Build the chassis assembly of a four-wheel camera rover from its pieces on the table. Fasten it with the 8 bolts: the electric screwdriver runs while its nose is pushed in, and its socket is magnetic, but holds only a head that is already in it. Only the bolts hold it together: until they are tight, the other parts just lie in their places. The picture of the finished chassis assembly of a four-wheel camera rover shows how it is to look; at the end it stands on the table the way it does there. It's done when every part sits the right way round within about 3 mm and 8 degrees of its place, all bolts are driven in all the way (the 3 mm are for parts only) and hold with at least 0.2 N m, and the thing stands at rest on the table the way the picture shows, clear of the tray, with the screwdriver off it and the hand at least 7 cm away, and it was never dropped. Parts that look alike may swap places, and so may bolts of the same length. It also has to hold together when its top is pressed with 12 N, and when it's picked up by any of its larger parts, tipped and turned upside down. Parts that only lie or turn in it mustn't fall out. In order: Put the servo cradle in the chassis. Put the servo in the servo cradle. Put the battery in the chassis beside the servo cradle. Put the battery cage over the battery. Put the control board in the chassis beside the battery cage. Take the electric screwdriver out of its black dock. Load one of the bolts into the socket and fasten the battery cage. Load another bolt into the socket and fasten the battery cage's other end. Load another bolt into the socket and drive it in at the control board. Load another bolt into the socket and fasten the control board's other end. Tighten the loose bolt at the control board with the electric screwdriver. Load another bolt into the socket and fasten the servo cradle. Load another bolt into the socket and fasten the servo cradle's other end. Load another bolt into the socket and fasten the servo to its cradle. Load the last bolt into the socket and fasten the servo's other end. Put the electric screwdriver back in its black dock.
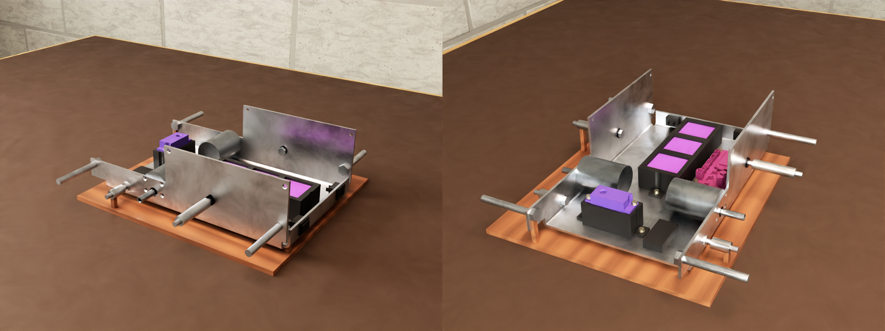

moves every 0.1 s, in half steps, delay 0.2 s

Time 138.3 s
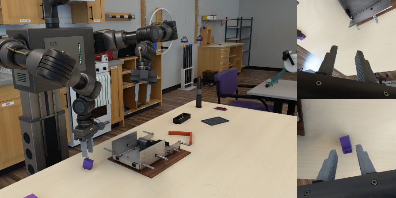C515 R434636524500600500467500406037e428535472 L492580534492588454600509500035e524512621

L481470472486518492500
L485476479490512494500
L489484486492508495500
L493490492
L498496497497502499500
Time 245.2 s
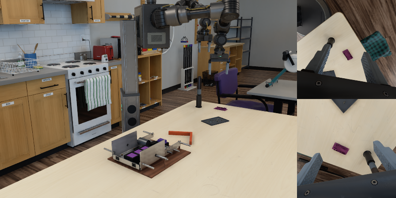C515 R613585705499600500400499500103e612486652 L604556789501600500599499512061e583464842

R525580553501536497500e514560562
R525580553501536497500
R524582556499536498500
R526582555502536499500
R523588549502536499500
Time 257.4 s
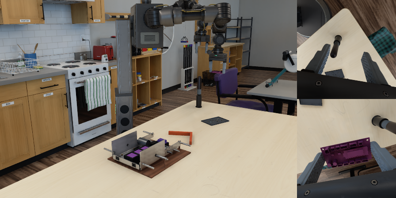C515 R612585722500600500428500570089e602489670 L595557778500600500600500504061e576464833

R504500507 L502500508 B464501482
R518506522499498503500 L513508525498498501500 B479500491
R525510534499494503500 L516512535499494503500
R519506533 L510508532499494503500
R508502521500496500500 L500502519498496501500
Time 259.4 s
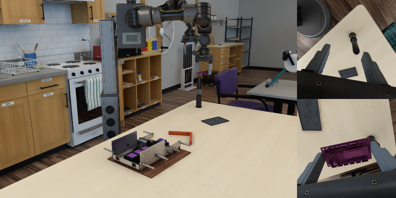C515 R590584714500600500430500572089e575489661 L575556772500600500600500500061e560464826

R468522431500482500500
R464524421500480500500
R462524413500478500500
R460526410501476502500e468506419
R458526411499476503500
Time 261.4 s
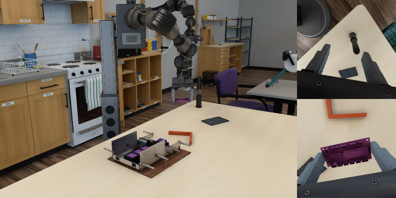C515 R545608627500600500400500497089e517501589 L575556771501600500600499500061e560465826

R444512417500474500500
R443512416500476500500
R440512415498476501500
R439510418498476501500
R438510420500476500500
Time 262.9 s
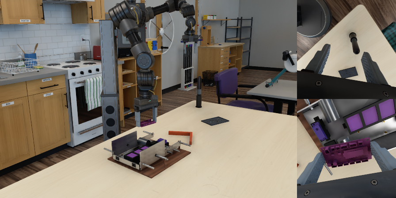C515 R495617562500600500424500434089e471492582 L575556771501600500600499500061e561464826

R461522463500488500500
R470524476500490500500
R476528487498492501500
R479534492e543536502
R481536495500496500500
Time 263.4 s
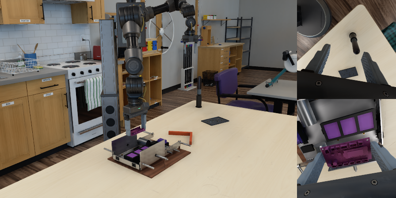C515 R484623551500600500434500425089e480495582 L575556771501600500600499500061e561464826

R487540498e529550506
R489542504
R491544508e515552510
R491540508
R491532508
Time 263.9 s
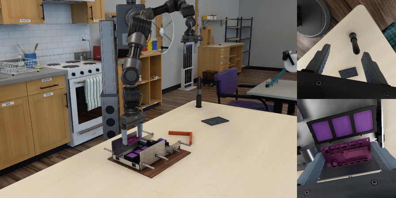C515 R480633551500600500436500423089e490507583 L575556771501600500600499500061e560465827

R495522508
R497510502
R498504501
hold
hold
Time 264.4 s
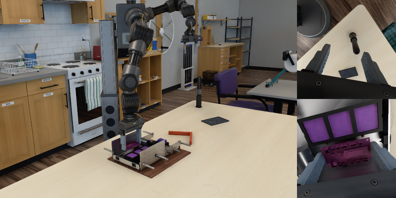C515 R479640552500600500436500423089e491516585 L575556771501600500600499500061e560464826

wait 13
R499504503e493500500
R500508504
R499512503
R501518502
R498522501
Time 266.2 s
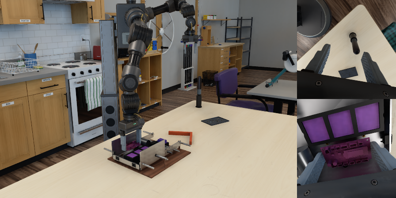C515 R479641553500600500436500423089e491516585 L575556771501600500600499500061e560464826

R498522501e490526506
R497518499
R497514499500500500500
R498512501
R501508502
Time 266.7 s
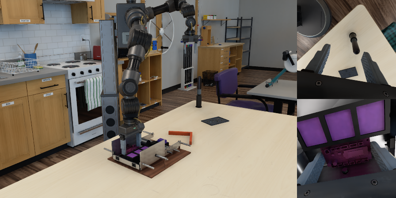C515 R478646553500600500436500423089e489522586 L575556771501600500600499500061e561464826

R500506500
R500506500
hold
hold
R500502500
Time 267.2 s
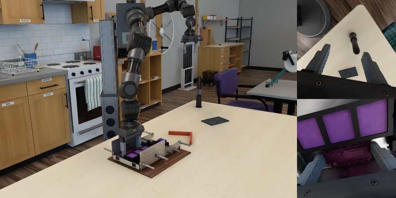C515 R478648553500600500436500423089e489525588 L575556771501600500600499500061e561464826

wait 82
R500502500500500500514
R500502500500500500509
hold
hold
hold
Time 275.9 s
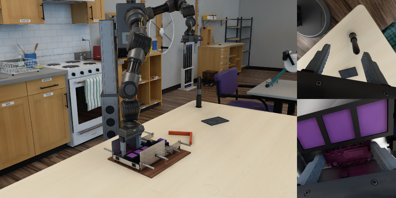C515 R478648553500600500436500423089e489525588 L575556771501600500600499500061e561464826

R498488501 L499506505
R498474501 L495518515
R501452497 L491532524
R503436501 L489542532
R500418500 L486554543
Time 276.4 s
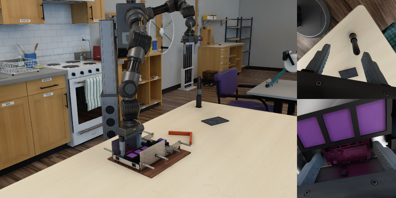C515 R478646553500600500436500423098e489523587 L574558772501600500600499500061e561465827

R501404502 L484566551
R504394502 L484572556
R507392508 L483574557
R511392510 L481576558
R514394512 L478576557e487552545
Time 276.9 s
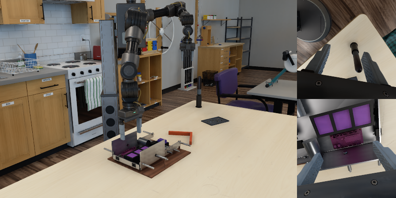C515 R479624553500600499436499423098e485497582 L571573784500600500600500500061e561477837

R521398520503498501500 L478576557
R528402527 L478576557
R541416541500496500500 L481574553
R554432552500496500464 L483568550
R565458562501496502500 L486560543
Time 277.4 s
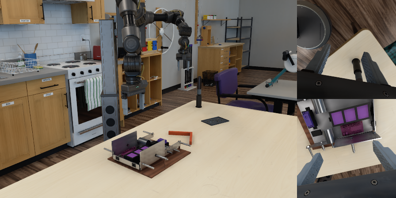C515 R483597557500600500436500423098e476469585 L566593799500600500600500500061e557491850

R573482568503496501500 L488552535e486532523
R575496571502496499500 L490542527500500500500
R578502572502494499500 L492530521
R578500572500494500500 L495520515
R577502575500496500500 L496518512
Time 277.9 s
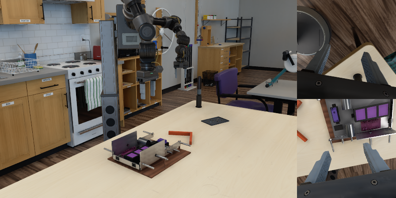C515 R501586574500600500440500420062e476460588 L562609810500600500600500500061e552502857

R577498575500496500500 L498510508
R574498573500494500500
R573500575502494499500
R573502575502494499500
R568502576501496502500
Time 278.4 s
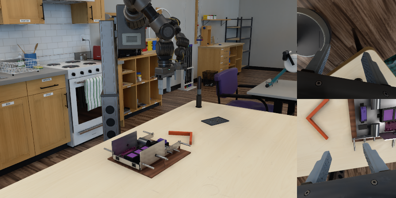C515 R521586593500600499444499417062e484467586 L561613813500600500600500500061e550505859

R564502576501496502500
R557502573500496500500
R550502568500496500500e544622504
R538500556500496500500e547590512
R529500541e545544513
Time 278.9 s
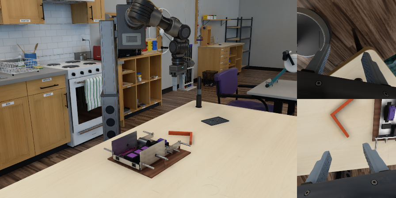C515 R539586613500600501447500415062e493492582 L561613812500600500600500500061e550505859

R522502533500498500500e541516510 L498502501
R522500533500498500500e541504510
R524498539500496500500e548500513
R528498544e557498517
R532498550500496500500e564498522
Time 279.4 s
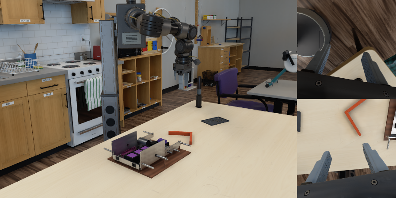C515 R547586625500600501449500414062e505504585 L561613812500600500600500500061e551504859

R536496556e570498528
R539498565500496500500e580500536
R542502575500496500500e587500544
R543500584500494500500e593492554
R542498594500494500500e599480564
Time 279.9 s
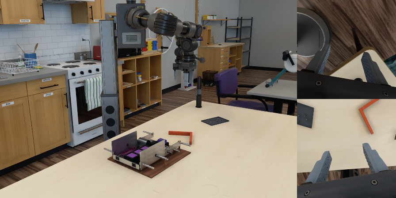C515 R556586639500600500452500412062e523504592 L561613812500600500600500500061e551505859

R542500598500494500500e600470573
R542500598500496500500e593462582
R541498599500496500500e589456591
R539500600500494500500e582456598
R536502600500494500500
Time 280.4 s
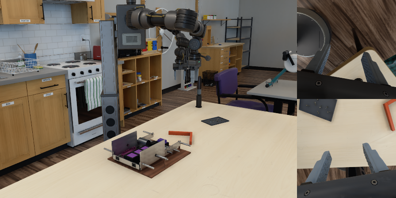C515 R568586663499600500456500410062e548498609 L561613812500600500600500500061e550505859

R535500602502494499500e559492595
R528504605502494499500
R526502606502494499500
R520500604500494500500e539500600
R519498605500496500500e534480608
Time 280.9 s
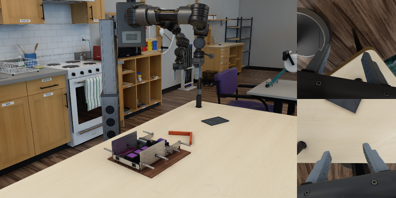C515 R577587690500600500461500408062e567493636 L561613812500600500600500500061e551504859

R519498605500496500500
R520498607502494499500
R516502605502494499500
R518498604501494497500e506498604
R519500598
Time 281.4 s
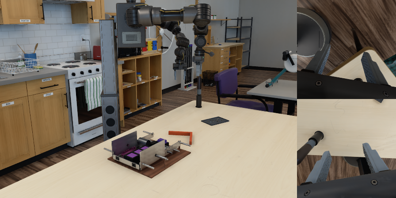C515 R583587719499600500466500406062e575492664 L561613813500600500600500500061e550504859

R518502589500496500500
R515506580500496500500
R513510569502496499500
R513516553
R510518536500498500500
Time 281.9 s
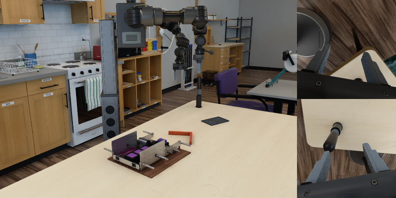C515 R588587744499600500470500405062e575493690 L561613813500600500600500500061e551504859

R507520519
R502518508
R501510502
hold
hold
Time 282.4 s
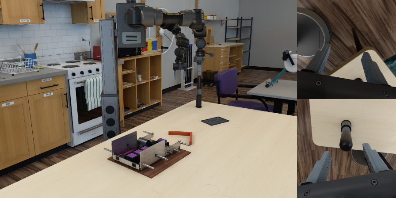C515 R590592753499600500471500404062e573497700 L561613813500600500600500500061e551504859

hold
hold
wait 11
R498508501
R498522501
R497540499
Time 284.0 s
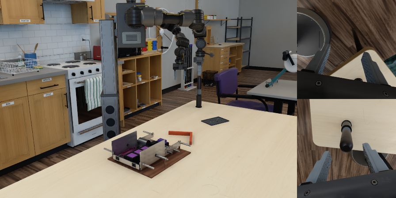C515 R590592753499600500471500404062e573497700 L561613812500600500600500500061e550504859

R498558497
R498566497
R497566499
R498558501
R500546500
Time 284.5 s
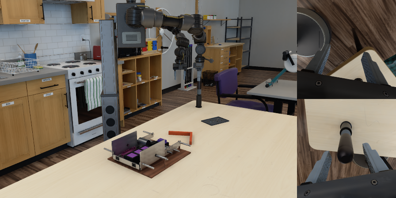C515 R590602752499600500471500404062e572505702 L561613812500600500600500500061e550504859

R503534501
R501524502
R500514500
hold
hold
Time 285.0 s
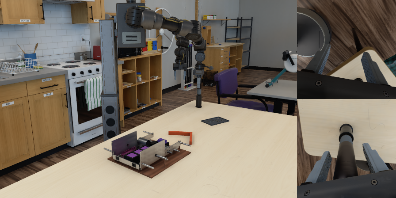C515 R590616753499600500471500404062e569514705 L561613812500600500600500500061e550504859

R500498500502500499460
R500498500502500499460
R500500500500500500460
R500500500500500500460
R500500500500500500460
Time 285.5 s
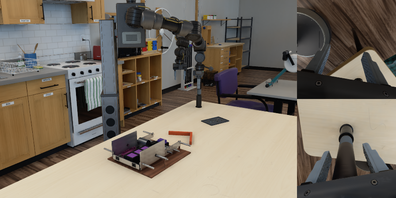C515 R590616752500600501471501404056e570514704 L561613812500600500600500500061e550504859

R500498500500500500470
hold
hold
hold
hold
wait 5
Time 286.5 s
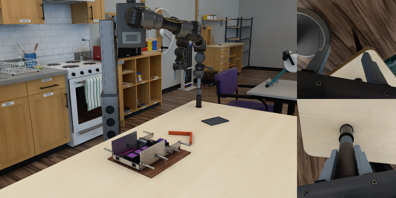C515 R590616753500600501471501404030e569514704 L561613812500600500600500500061e550504859

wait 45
R500486500
R500470500
R500454500
R499440498e513452490
R502426499
R500420500
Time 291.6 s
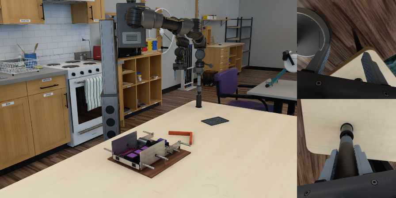C515 R590609753500600501471501404030e571511703 L561613812500600500600500500061e550504859

R500428500
R500438500
R500450500
R497458499
R498468501
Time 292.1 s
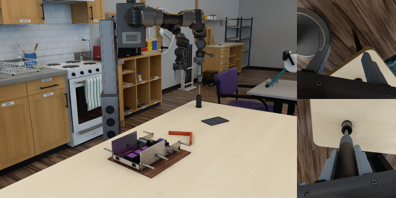C515 R590591753500600501471501404030e573497699 L561613812500600500600500500061e550504859

R500478500
R500488500
hold
hold
hold
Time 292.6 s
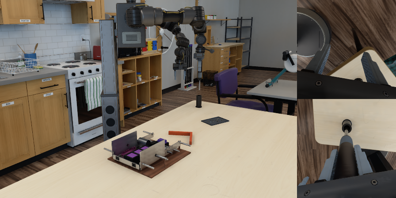C515 R590586753500600501471501404030e574492698 L561613812500600500600500500061e550504859

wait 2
R500498496 L501500497 B501500495
R500498488500502500500 L507500491500502500500 B503500487
R502498476500506500500 L514500480500506500500 B506500478
R503498466500506500500 L519498473500506500500 B508500471
R505500462500506500500 L518498468501508502500 B510500463
R502500464500508500500 L517500469501508502500 B512499454
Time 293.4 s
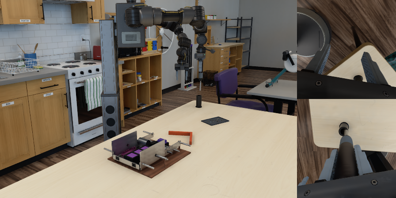C515 R592585746500600500466500406030e574492692 L566613807500600500600500494061e557504854

R497498464500508500500 L513500471500508500500 B514499447
R494496466500506500500 L511500472500506500500 B516499442
R495498473501506502500 L508498474500506500500 B517499438
R495498475500506500500 L507498477500506500500 B518499431
R493498476500506500500 L505498476499506498500 B519499426
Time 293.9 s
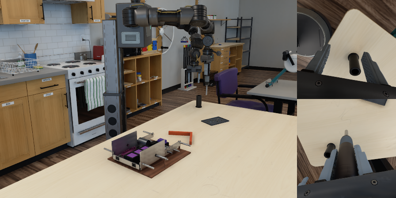C515 R596586712500600500444500417030e569492662 L587613778500600500595500469061e586505826

R491496477500504500500 L503498477 B520498423
R490498483500504500500e496492486 L499500482502504499500 B521498421
R491498489 L499500487 B521498420
R495498496 B521498421
B520498422
